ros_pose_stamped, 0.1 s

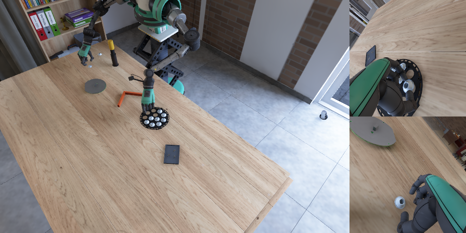R 542 -132 782, -1 1 -100, 92 38 0, 26, tips 16 18 107, 16 75 108, 6 43 74, -10 40 66, -21 39 60. L 512 530 787, 0 -1 -100, -71 -70 1, 13, tips 18 -28 106, 18 -66 108, 6 -45 64, -10 -42 58, -21 -41 53. Base. Camera 1014 1315 1774, -45 -48 -75, -74 67 1
right_pose: {position: {x: 0.5420, y: -0.1319, z: 0.7816}, orientation: {x: -0.556, y: -0.831, z: -0.001, w: 0.004}}
right_gripper: {position: 0.0260}
right_thumb: {thumb_x: 0.0164, thumb_y: 0.0182, thumb_z: 0.1066}
right_index: {index_x: 0.0165, index_y: 0.0754, index_z: 0.1076}
right_middle: {middle_x: 0.0064, middle_y: 0.0432, middle_z: 0.0739}
right_ring: {ring_x: -0.0103, ring_y: 0.0398, ring_z: 0.0663}
right_little: {little_x: -0.0213, little_y: 0.0394, little_z: 0.0595}
left_pose: {position: {x: 0.5118, y: 0.5300, z: 0.7869}, orientation: {x: 0.923, y: -0.385, z: -0.001, w: 0.003}}
left_gripper: {position: 0.0131}
left_thumb: {thumb_x: 0.0176, thumb_y: -0.0276, thumb_z: 0.1064}
left_index: {index_x: 0.0177, index_y: -0.0665, index_z: 0.1076}
left_middle: {middle_x: 0.0065, middle_y: -0.0449, middle_z: 0.0645}
left_ring: {ring_x: -0.0100, ring_y: -0.0421, ring_z: 0.0577}
left_little: {little_x: -0.0214, little_y: -0.0409, little_z: 0.0526}
base: {forward: 0.0000, left: 0.0000, turn_left: 0.000}

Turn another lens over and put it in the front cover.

right_pose: {position: {x: 0.5419, y: -0.1321, z: 0.7813}, orientation: {x: -0.556, y: -0.831, z: -0.001, w: 0.004}}
right_gripper: {position: 0.0259}
right_thumb: {thumb_x: 0.0164, thumb_y: 0.0181, thumb_z: 0.1066}
right_middle: {middle_x: 0.0064, middle_y: 0.0432, middle_z: 0.0741}
right_ring: {ring_x: -0.0103, ring_y: 0.0397, ring_z: 0.0663}
right_little: {little_x: -0.0211, little_y: 0.0394, little_z: 0.0596}
left_pose: {position: {x: 0.5120, y: 0.5330, z: 0.7714}, orientation: {x: 0.923, y: -0.385, z: 0.002, w: -0.001}}
left_gripper: {position: 0.0000}
left_thumb: {thumb_x: 0.0174, thumb_y: -0.0305, thumb_z: 0.1054}
left_index: {index_x: 0.0183, index_y: -0.0630, index_z: 0.1062}
left_middle: {middle_x: 0.0065, middle_y: -0.0446, middle_z: 0.0651}
left_ring: {ring_x: -0.0101, ring_y: -0.0423, ring_z: 0.0574}
left_little: {little_x: -0.0210, little_y: -0.0408, little_z: 0.0528}
